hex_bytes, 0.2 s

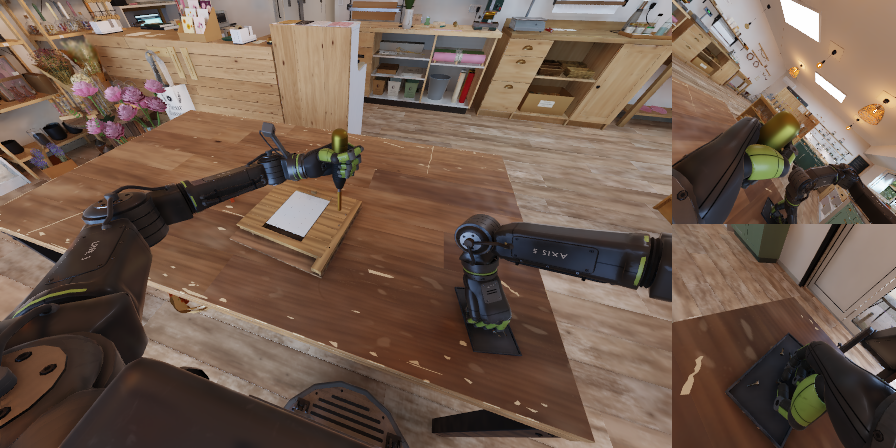R 339 535 214, 15 98 13, 20 10 -97, 0, tips 18 37 107, 19 57 108, 6 43 74, -10 40 66, -21 39 60. L 54 266 423, 73 -8 -68, -66 18 -73, 0, tips 37 -65 102, 20 -35 72, 5 -33 72, -9 -29 69, -20 -28 67. Base. Head 17 47. Camera 535, 0 73 68, 100 0 0

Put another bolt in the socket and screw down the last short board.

7FE809818800800800FFF800800800800800800800800800800800800800800800800800800800800800FEB800800800800800800800800800800800800800800800800800800800800
